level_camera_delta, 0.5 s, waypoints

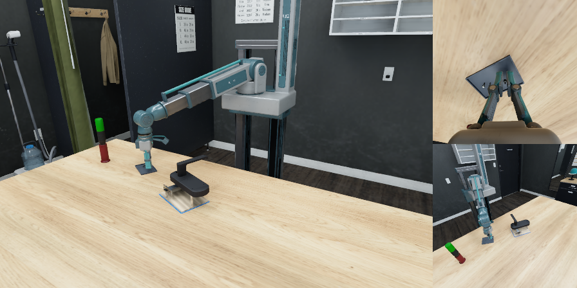R -332 586 1276, 1 100 0, 5 -1 -100, 6. Base. Camera 1378, -1 35 93, 100 2 0

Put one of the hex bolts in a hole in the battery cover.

R597387368483519438494 B500500500
